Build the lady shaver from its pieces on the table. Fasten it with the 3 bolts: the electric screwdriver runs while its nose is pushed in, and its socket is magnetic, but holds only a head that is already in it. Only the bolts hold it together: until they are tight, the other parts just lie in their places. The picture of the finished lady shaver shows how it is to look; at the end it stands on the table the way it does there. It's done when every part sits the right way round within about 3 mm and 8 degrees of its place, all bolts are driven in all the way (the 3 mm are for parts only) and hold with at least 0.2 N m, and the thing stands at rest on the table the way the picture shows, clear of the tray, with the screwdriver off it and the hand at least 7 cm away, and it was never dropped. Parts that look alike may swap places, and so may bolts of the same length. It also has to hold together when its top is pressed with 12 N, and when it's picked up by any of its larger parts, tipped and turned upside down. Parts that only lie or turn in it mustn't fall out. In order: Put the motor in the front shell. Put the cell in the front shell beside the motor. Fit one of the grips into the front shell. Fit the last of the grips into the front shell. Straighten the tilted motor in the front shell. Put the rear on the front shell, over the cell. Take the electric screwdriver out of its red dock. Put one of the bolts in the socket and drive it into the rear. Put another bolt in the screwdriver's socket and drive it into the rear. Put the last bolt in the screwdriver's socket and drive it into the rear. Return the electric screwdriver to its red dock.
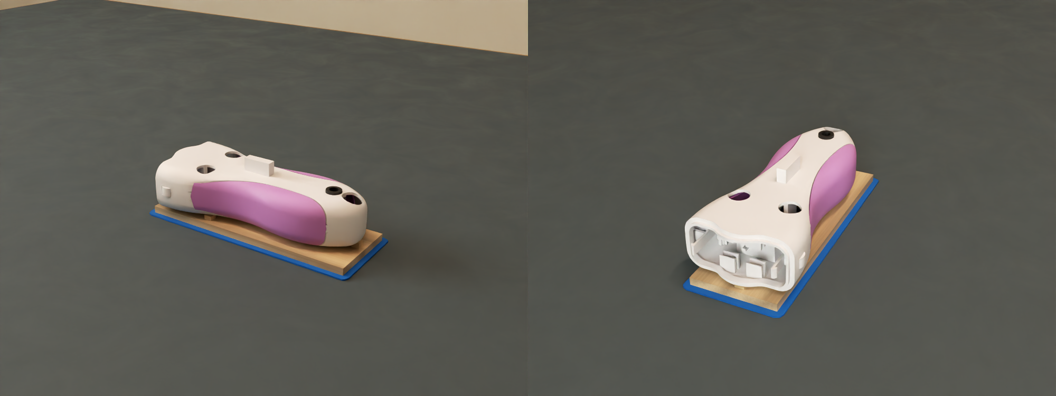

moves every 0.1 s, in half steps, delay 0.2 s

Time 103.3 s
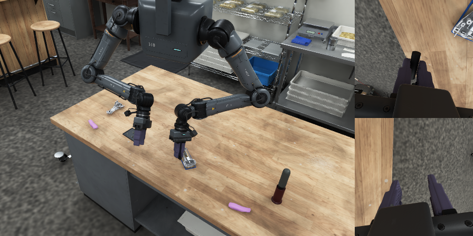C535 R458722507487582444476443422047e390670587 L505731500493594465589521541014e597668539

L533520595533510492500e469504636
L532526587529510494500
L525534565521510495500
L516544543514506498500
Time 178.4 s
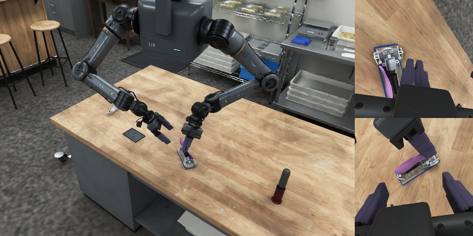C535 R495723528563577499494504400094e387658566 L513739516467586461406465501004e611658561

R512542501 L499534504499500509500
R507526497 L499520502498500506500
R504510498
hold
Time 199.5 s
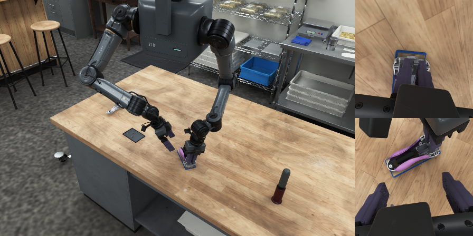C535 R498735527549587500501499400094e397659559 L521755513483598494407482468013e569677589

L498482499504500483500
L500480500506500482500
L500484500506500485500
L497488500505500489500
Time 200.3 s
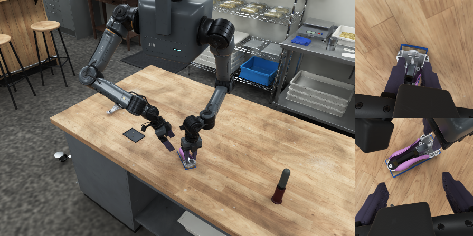C535 R498735527549587500501499400094e397659559 L520749513500600499405499467030e565679586

hold
hold
hold
hold
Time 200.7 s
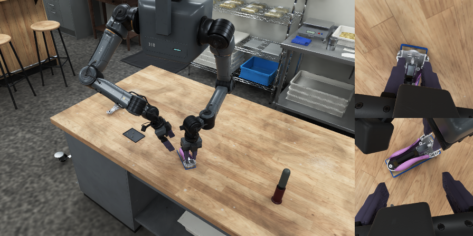C535 R498735527549587500501499400094e397659559 L521749513500600499405499467030e566679586

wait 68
R500496500 L500496500
R500486500e500484497 L500486500e497486500
R500472500e501468498 L500472500e501470498
R500462500e503458500 L501460498e502456497
R500454500e502450501 L501450498e501448498
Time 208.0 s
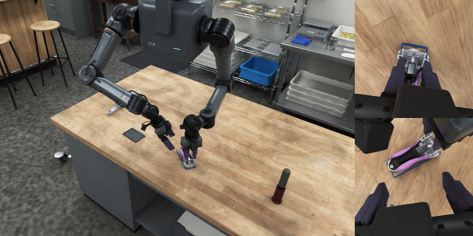C535 R498732527549587500501499400094e397658558 L521746513500600499405499468030e565678586

R500444500e500442500 L500442500e501440498
R499436502e502434501 L499438502e502432497
R499436502e504430505 L500436500e503424492
R500438500e507426507 L500436500e500420486
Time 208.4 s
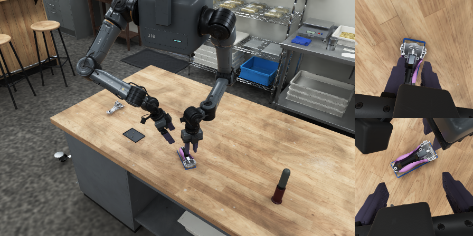C535 R498721527549587500501499400094e397647558 L521734513500600498405500467030e565668587

R501440498e509426511 L502442501e498418479
R501448498e513432517 L500448500e497420473
R501458498e513440519 L502458501e494426471
R500472500e513450519 L502472501e491438471
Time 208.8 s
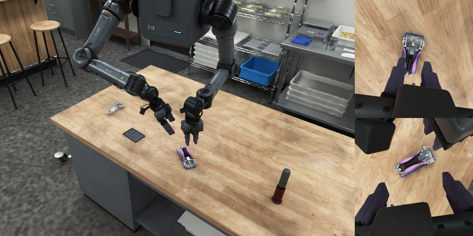C535 R498707527549587500501499400094e395635556 L520721513500600500405500467030e566657590

R500484500e512464518 L502486501e491454471
Re510480514 Le494470478
hold
L500500500
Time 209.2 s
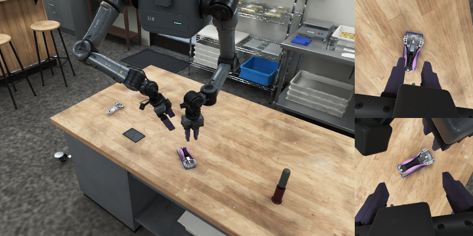C535 R498701527549587500501499400094e396627557 L521715513500600498405500468030e566648587

hold
R500498500
hold
hold
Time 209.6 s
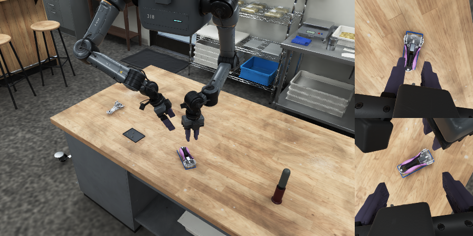C535 R498702527549587500501499400094e397626558 L521715513500600499405499468030e566646586

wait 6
R497500500500500500460
R486502510498500499460
R469504522497498498460
R449506537493496495500
R433506545492496494460
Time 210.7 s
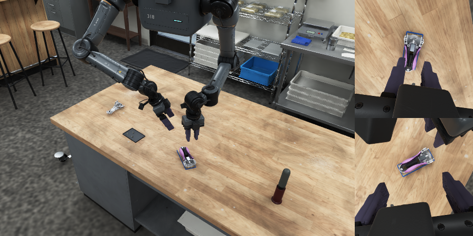C535 R496702528550587499501499400094e395626559 L521715513500600499405499468030e565646586

R424508551492496494500
R423510556490496493500
R429514555489496495500
R433516555490496497500
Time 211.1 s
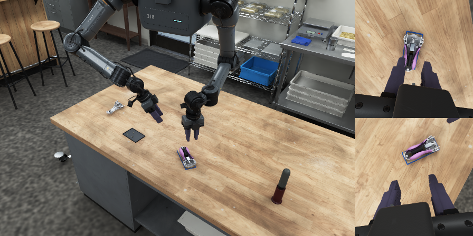C535 R481704539553585496504492400050e381624573 L521715513500600499405499468030e565646586

R433514555488496499500e451468576
R430514560487496501500
R429514562488496503500
R430516563489494505500
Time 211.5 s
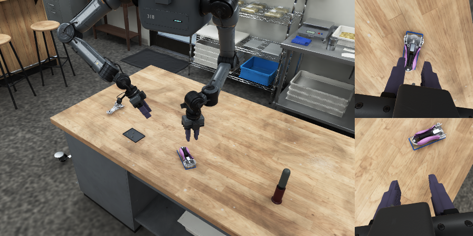C535 R465707551555583490507483402050e369618591 L521715513500600499405499468030e565646586

R431518562488494506500
R434518561487494508500
R433520565487492511500
R433520565488490513500
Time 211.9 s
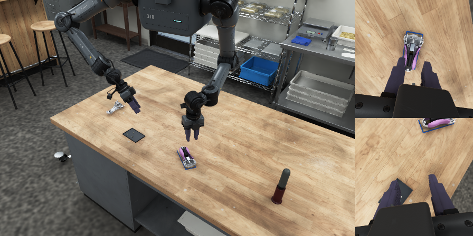C535 R450710565552584484512475404050e361610609 L521715513500600499405499468030e565646586

R435520567490490515500
R437522568491488516500
R442526571490486517500
R448528576490486520500e498476530
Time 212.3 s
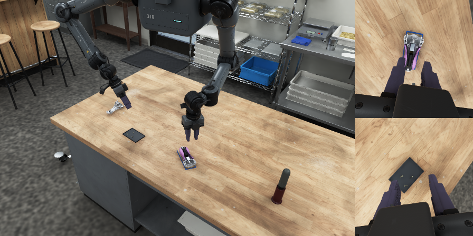C535 R435715580544588481523468408050e359601622 L521715513500600499405499468030e565646586

R450530580492484521500 L500500500
R450530577493482524500
R450528580494480525500
R451526578497476525500
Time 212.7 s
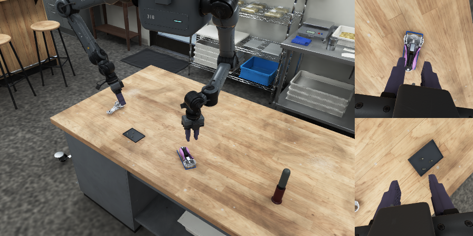C535 R423721597533592479539467414050e358596630 L521715513500600499405499468030e565646586

R451528578499474526500
R456530582499474526500
R461532585500470527500
R465536586502468528500
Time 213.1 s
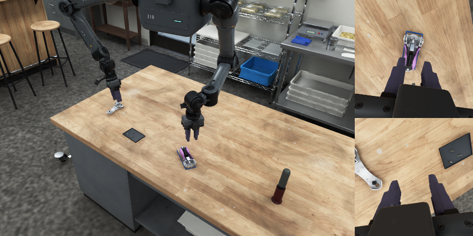C535 R412728615518597482560474424050e359594634 L521715513500600499405499467030e565646586

R472540588503466530500
R477540587505466528500
R482546566505474521500
R486552537502482514500e525552489
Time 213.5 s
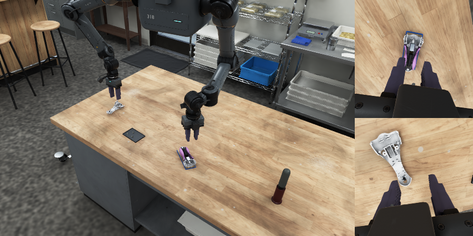C535 R404736634501599486581491442050e362601636 L521715513500600499405499468030e565646586

R491546513501490508500
R498536503
R500522500
hold
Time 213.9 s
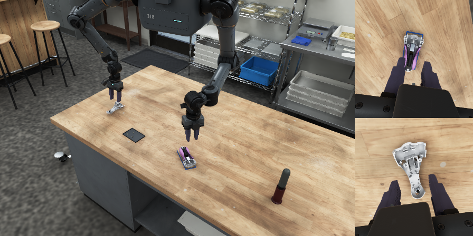C535 R402746642493599487588500452050e368611635 L521715513500600499405499467030e565646586

hold
hold
hold
hold
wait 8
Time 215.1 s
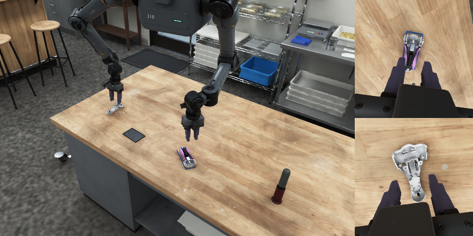C535 R402748642493599487588500452050e369613634 L521715513500600499405499468030e565646586

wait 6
R500500500500500500496
R500502500503500502500
R501506498508502506500
R503510495513502512496
R503514495518502516500
R503514495522502518496
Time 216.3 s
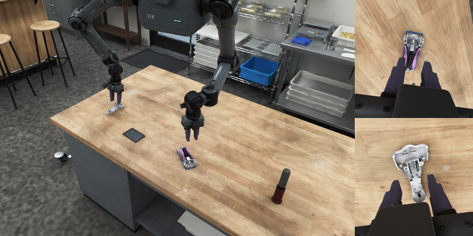C535 R402749642490599492587505451042e369614634 L521715513500600499405499467030e565646586

R503512495523502519500
R505512493522502518496
R503514495518502516500
R497518500512502511500
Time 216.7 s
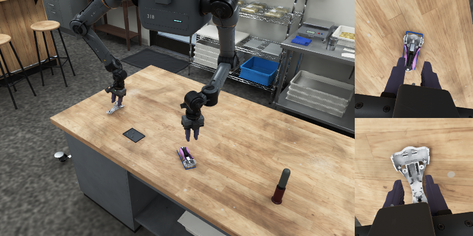C535 R402752640476597508585524453034e371619630 L521715513500600499405499467030e566646586

R493522503507502505500
R494520505
R495516504502500501500
R496508502502500501503
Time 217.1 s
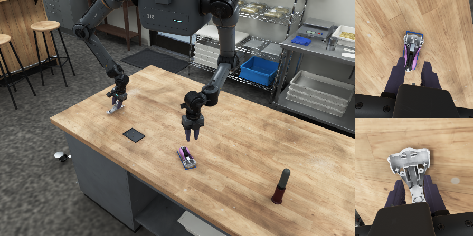C535 R402756640470594515582534454034e375624628 L521715513500600499405499468030e565646586

R497502500500500500500
R500500500
R500500500500500500496
R500500500500500500496
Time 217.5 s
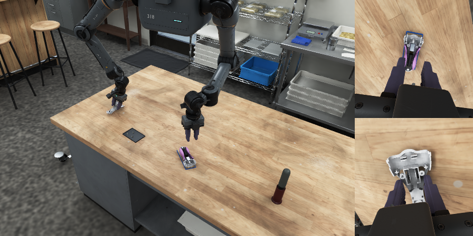C535 R401758641470594516582534454035e376625628 L521715513500600499405499468030e565646586

R500500500
hold
R500500500500500500496
hold
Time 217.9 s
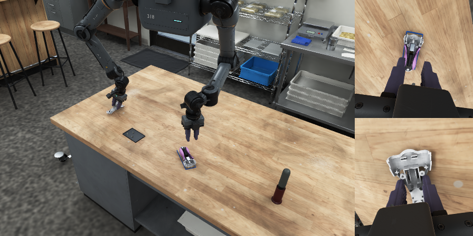C535 R401758641470594516582534454030e376625628 L521715513500600499405499468030e565646586

R500500500500500500496
hold
R500500500500500500496
R501500498500500500496
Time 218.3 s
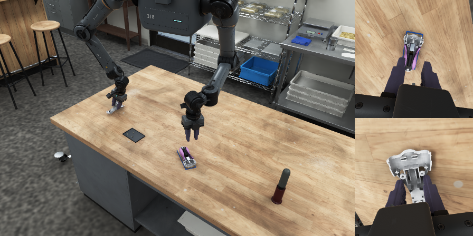C535 R401758641470594516582534454027e376625628 L521715513500600499405499468030e565646586

R501500498500500500496
R500500500500500500496
hold
R500500500500500500496
hold
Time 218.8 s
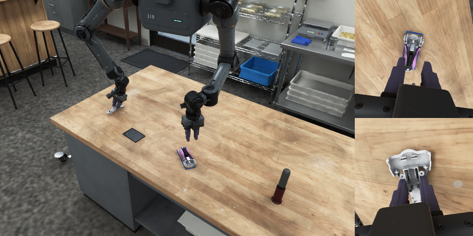C535 R401758641470594516582534454023e376625628 L521715513500600499405499467030e565646586

hold
hold
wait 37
R500494500 L494504501496504499514
R500484500 L483514507488512496500
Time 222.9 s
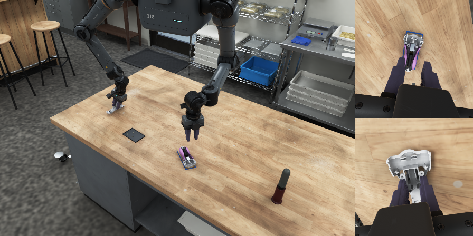C535 R401758641470594516582534454023e376625628 L521715513500600499405499467030e565646586

R501476498 L480522515485518494500
R501470498 L476524520483524500500e615468383
R500466500 L465522522481528506500e587464378
R500464503 L461522524481530509500
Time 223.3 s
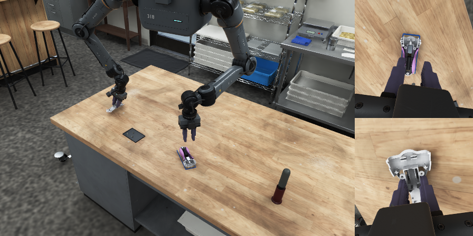C535 R401754640470594516582534454023e374623628 L517719514502599490403500478037e583644572

R506456492498500499500 L452516522480534518500e532472393
R515444479496500495500 L438508522480542532500
R526446460495498489500 L433502521483546542500
R538462436490498483500 L437494512486544547500
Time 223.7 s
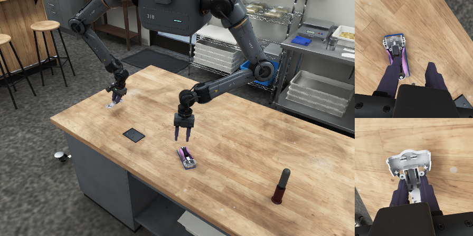C535 R403744639471594515582533454023e370617630 L507723519487596476401488503044e597637546

R549474417487498481500 L444490502488542551500
R552476414488498479500e488492482 L452488498492542553500
R552480414488498479500 L461486492496540554500
R551482418488498479500 L470482483500540554500
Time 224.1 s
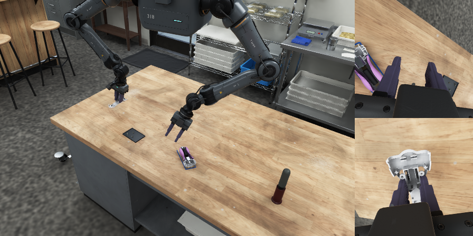C535 R412736625483598508586519453023e366611630 L494722521447582477417457537044e601632538

R551480421487498476500 L487480481505540555500
R551480418487498476500 L503476475509538556500
R551480418486498478500 L522472466518536554500
R553482415485498477500 L539466459526536550500
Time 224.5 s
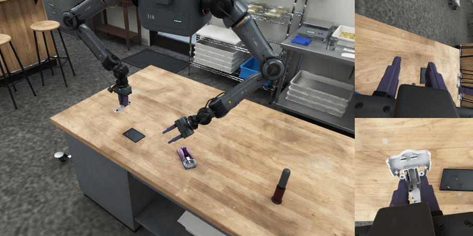C535 R423731606499600498589500454023e364610626 L489718518415553498455430556044e603628531

R555484416486498475500 L556464456536534543500
R555482419486496475500 L567464455543528536500
R555478419486496475500 L575464458549522525500
R559476421486498475500e505512469 L576464466550520516500
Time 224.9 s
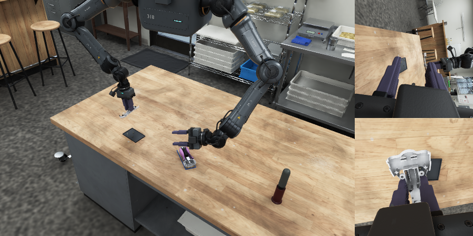C535 R436727588518598488587479457023e364612622 L500711509406518529496410544044e597627520

R557476420484498474500 L546470484542514510500
R553478420484498471500 L498482506526508504500
R550476423484498471500 L470492525516506502500
R555472424483498473500 L465496522
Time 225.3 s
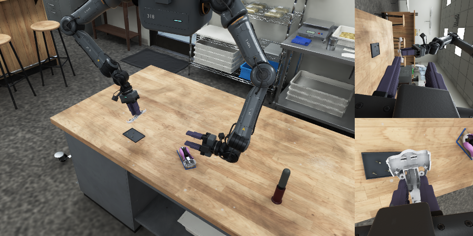C535 R449722570537590477582457462023e365615615 L513704504409497542510401513044e588626509

R562472424484496471500 L475498511
R562474424482496470500
R562474424481498469500
R565474426480498466500e527530463
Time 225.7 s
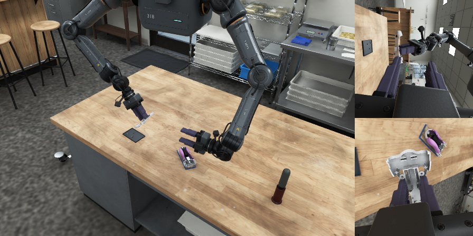C535 R461716553556576468571436471023e368619609 L506704508410494543511401508044e585628510

R568474428480496466500
R567476430480496466500
R566478432480496463500
R564478431476496461500
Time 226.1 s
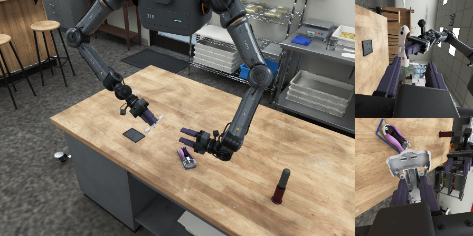C535 R476711536574554460552416484023e374626601 L506704508410494543511401508044e585628510

R563478437476498461500
R562478448478498462500
R552480461482498470500
R539484474486498478500
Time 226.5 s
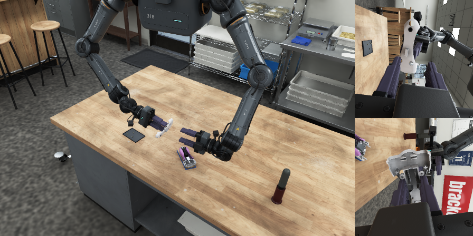C535 R491706522587522455525403500023e387636593 L506704508410494543511401508044e585628510

R520492485492498487500
R506498495496500495500
R500500500
hold
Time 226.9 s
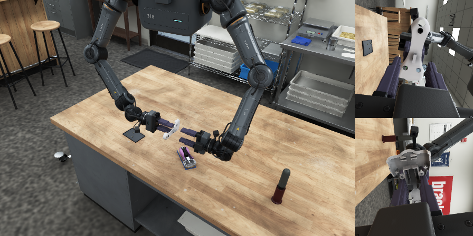C535 R498703516589505456510401509023e398642589 L507704508410494543511401508044e585628510

hold
hold
R500500500
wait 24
L497500500500500500472
L484496508
L473494517
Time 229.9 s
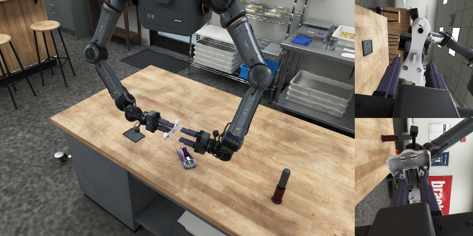C535 R498703517589505455511401510023e398642589 L506704508410494543511401508044e585628510

L470496518
L471498516
L477498511
L487498508
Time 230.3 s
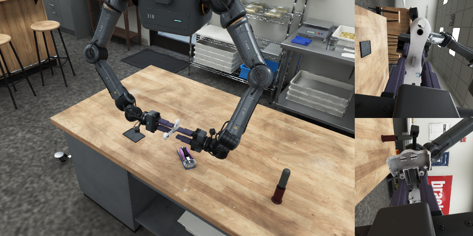C535 R498703517589505455511401510023e398642589 L502703510410494543511401508023e586629511

L494498505
hold
hold
L501500498500500500484
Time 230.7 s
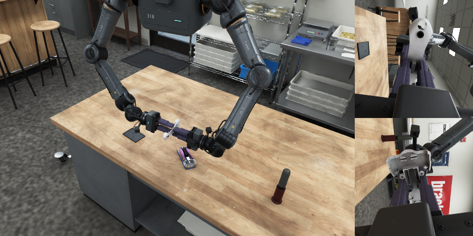C535 R498703517589505455511401510023e398642589 L498702512410494543511401508016e586630512

hold
L500500500
hold
hold
hold
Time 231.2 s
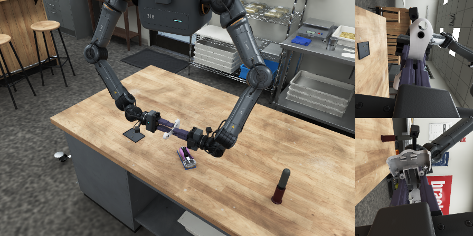C535 R498703517589505455510401510023e398642589 L498702512410494543510401508005e586630512

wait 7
R500502500500500500515
hold
R500500500
hold
hold
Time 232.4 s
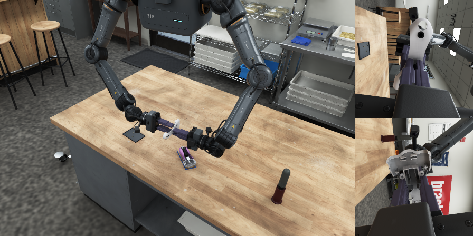C535 R498703517589504455510401510023e398642589 L498703512410495543510401508005e586630512

hold
R500500500
R488498506
R472496515
